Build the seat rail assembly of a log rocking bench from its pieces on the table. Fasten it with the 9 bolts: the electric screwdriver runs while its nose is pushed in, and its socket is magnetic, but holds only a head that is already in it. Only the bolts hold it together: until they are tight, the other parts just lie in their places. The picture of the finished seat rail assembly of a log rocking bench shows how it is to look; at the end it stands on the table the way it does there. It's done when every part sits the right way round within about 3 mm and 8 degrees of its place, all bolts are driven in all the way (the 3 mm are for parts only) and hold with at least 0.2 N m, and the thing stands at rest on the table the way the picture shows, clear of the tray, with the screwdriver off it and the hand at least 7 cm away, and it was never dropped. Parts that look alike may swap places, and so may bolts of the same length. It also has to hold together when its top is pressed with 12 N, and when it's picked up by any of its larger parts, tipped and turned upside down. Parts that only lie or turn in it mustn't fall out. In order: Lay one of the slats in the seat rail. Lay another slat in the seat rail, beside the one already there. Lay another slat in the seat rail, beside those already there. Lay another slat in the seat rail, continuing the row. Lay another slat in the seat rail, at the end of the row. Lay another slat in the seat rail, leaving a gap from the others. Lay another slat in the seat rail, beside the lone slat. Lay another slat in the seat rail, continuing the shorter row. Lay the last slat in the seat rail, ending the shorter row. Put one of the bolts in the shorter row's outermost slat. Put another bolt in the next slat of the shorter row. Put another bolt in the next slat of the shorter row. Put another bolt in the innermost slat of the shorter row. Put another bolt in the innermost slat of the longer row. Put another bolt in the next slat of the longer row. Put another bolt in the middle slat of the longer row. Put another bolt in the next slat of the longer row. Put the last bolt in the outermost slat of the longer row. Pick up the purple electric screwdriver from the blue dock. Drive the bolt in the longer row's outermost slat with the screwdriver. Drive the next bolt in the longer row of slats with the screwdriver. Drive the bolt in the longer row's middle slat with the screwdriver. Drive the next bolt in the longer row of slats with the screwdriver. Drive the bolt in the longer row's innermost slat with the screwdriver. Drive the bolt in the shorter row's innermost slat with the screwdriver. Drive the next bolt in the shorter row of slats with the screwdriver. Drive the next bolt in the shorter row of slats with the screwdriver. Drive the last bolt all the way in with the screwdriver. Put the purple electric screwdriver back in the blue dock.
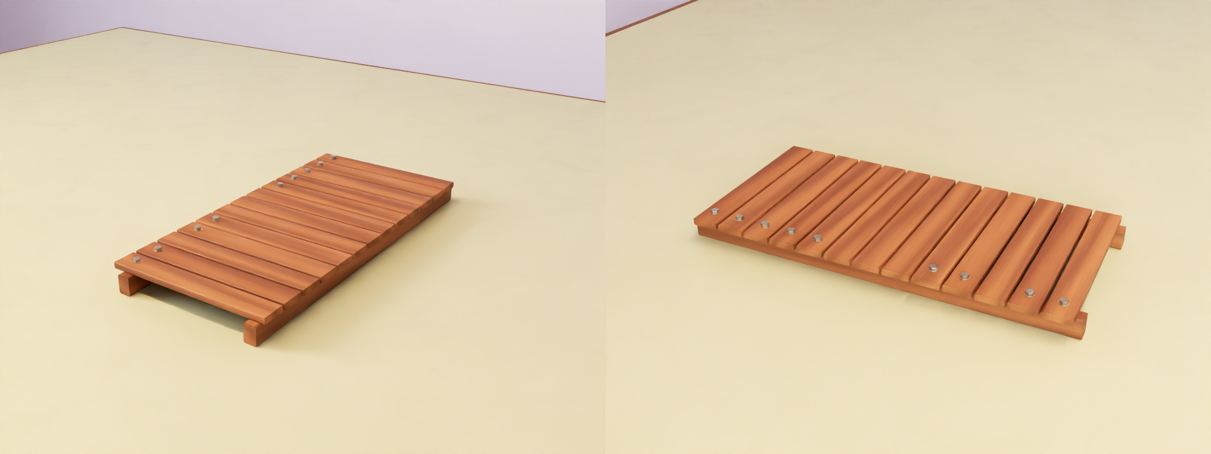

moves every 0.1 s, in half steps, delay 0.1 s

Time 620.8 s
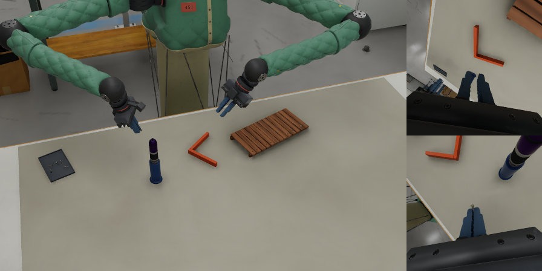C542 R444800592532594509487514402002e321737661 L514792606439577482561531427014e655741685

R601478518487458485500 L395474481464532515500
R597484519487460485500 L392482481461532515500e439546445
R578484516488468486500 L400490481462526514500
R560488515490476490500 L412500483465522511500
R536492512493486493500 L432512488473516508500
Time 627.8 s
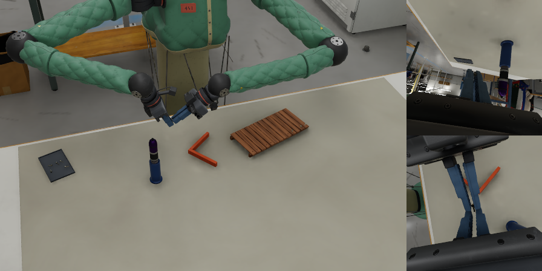C542 R471796597542590512527500404009e334740645 L474792597422558477528500404006e630757665

R436476489507520510500 L579486521527480492500
R415496483507526512503 L596502524538474489500
R403512481509530514503 L601514524542470487500e546468535
R402516479509532514500 L601518521541466486500
R400518481509532514496 L604520521539464485500
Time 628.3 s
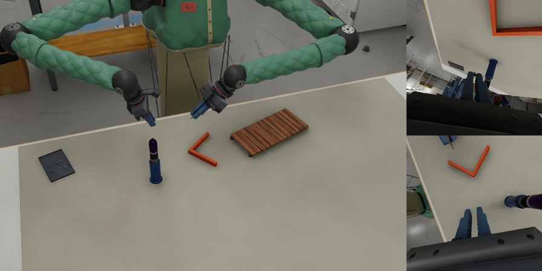C542 R452793593536593510507508401012e325736655 L494791602431569480547522414006e643748674

R400518484509532514500e473490538 L610520520540462483500e539470537
R400518484508532515500 L611520522538460483500
R397514481506532514500 L611520522536460482500
R398514484506532514500 L610518523533458482500e531468537
R400516484503532514500 L607518520531458482500
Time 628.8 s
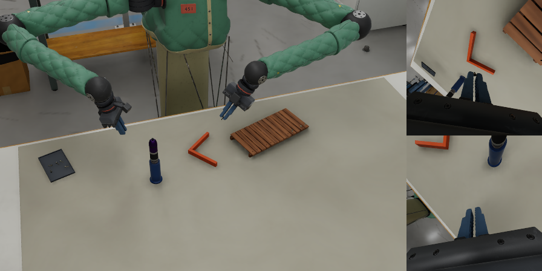C542 R425798588527596508476515404006e316734668 L523797607449585485577538448006e656740686

R402516482503534514500 L610518520529456481500
R399518479503534514500 L612520520528454479500e525476535
R403514481503532514500 L611516519525454479500
R402512482502532513500 L612518520522452479500
R399512482502534513500 L614518522520452478500e521480533
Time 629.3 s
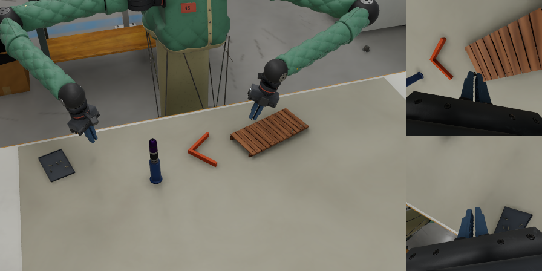C542 R397804582517598505446514417006e311733679 L552802613469595491595530494006e665732699

R398514484502534513500 L614520522518452478500
R398518484499534513500 L610526518515452475500
R399526485499534513500 L600538516513452477500e508498515
R405534482499534513500 L578550513509456478500
R417546483499532510500 L551558510507466484500
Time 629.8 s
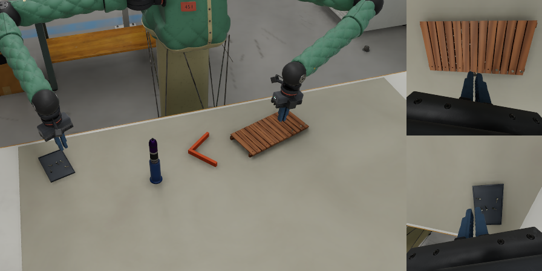C542 R369809577507600502421507439006e307732687 L581810617492600498591508541006e671728709

R442558486499528510500 L526554505504480490500
R470564494497522509500 L507542504
R490554502497512506500 L500520503
R499536504 L500504503499500499500
R502516504499502501500
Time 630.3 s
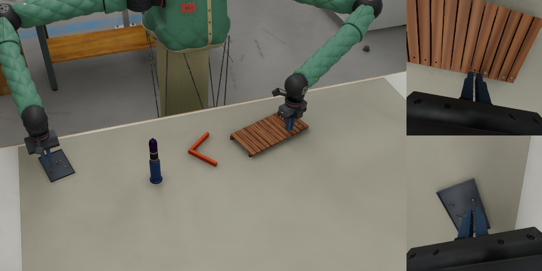C542 R356825574500600501409501458006e308734686 L588822618500600501583500556006e670732709

hold
hold
hold
hold
hold
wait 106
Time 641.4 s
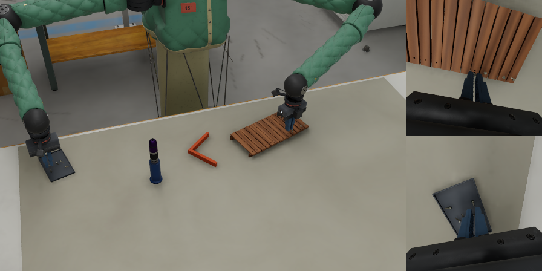C542 R356828574500600501409500459006e308734686 L588822618501600500583499556006e670732708

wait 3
R501496501500500500503
L503502503504500501500
L504510501510500504500e489504479
R501504501e507502484 L503514500511500505500
R501516501 L501510501507500504500
R501520501 L503506503
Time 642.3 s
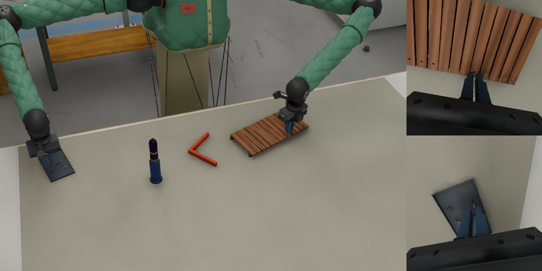C542 R356829574500600501409500459008e308735685 L588824618498600507583498556006e669732706

R502524504 L502508504501500501500
R500514503 L501500501
R500508500
hold
hold
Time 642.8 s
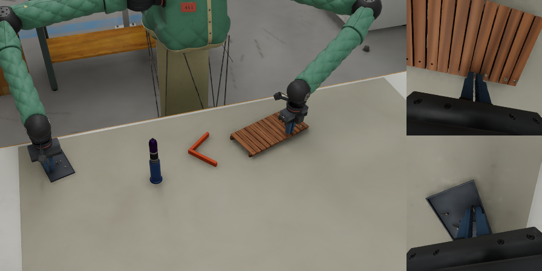C542 R356834574500600501409500459008e309735684 L589826618497600508583498556006e669733706

R500496503
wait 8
L501500501
L503502503
L502502504
L502500504
L501500501
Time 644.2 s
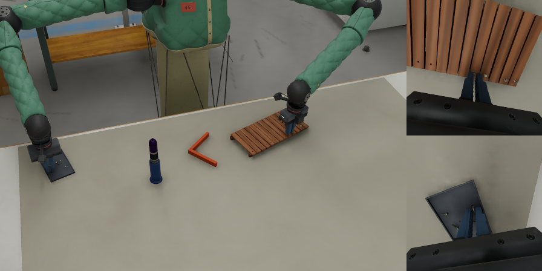C542 R356834574500600501409500459008e309735684 L589827618497600508583498556006e669733706

L503502500
L501502501
L501502501
hold
L503500503
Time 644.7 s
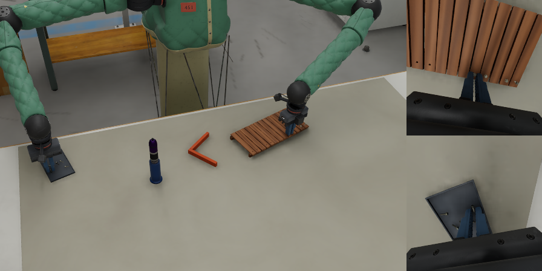C542 R356834574500600501409500459008e309735684 L589828618497600508583498556006e669733706

hold
hold
hold
hold
hold
hold
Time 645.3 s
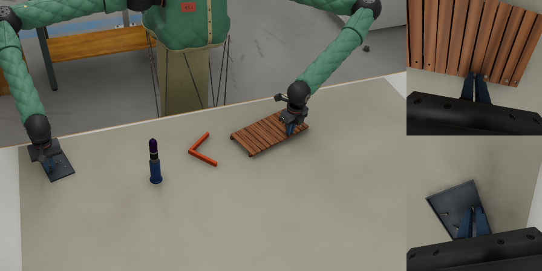C542 R356834574500600501409500459008e309735684 L589828618497600508583498556006e669734706

hold
hold
hold
hold
hold
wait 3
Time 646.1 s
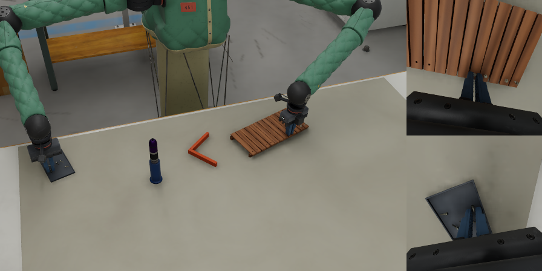C542 R356834574500600501409500459008e309735684 L589828618497600508583498556006e669734706

R501496501500498500491 L501500501499500499514
L501500501499500499504
L501500501500500500500
hold
hold
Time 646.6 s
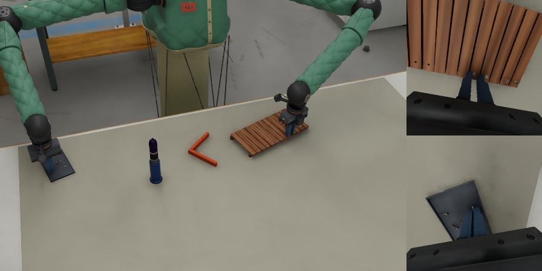C542 R356834574500600501409500458002e309735683 L589828618497600507583498556010e669734706

hold
hold
hold
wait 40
R502488504 L501488501499502501500
R502464504499496499500 L500462503499508504500
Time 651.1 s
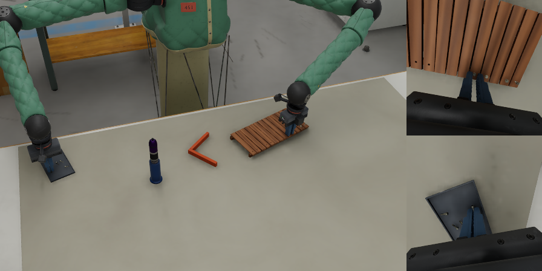C542 R356834574500600501409500458002e309735683 L589828618497600508583498556010e669734706

R506438503498488496500 L493434502497516509504
R519416504501476493500 L476412497493528516500
R537414507504468490500 L454410490489538520500
R560424512502464489500 L430424484485542522500e489492479
R581442516501464487500 L409446480484544523500
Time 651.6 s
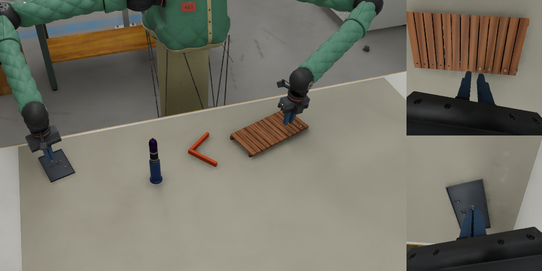C542 R360818575505600501417505444002e307733687 L584811617488599504592510538014e671730709

R594462517500464489500 L396464479484542523500e474510451
R603474519500464489500 L392474478482542522500
R607476518498464487500 L390476477478542521500
R607476518500464486500e521502454 L392478478475542521500e466526446
R610478518498464487500 L390478480475540521500
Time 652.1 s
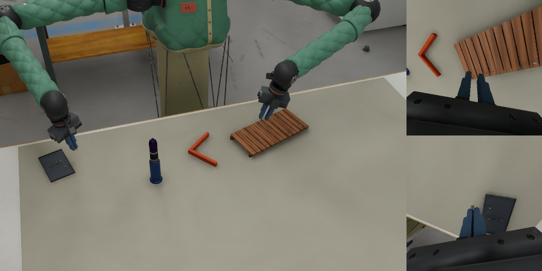C542 R385808578514599504441512420002e309734682 L556801611469595497595531496014e665732699

R610478518497466486500 L390476480474538519500e460528443
R605480519495466485500e525510450 L390480480472538518500
R604480518494464486500 L392476478469538518500
R607476515494464486500 L390472477468538519500
R605486519494466486500 L395482481468536517500
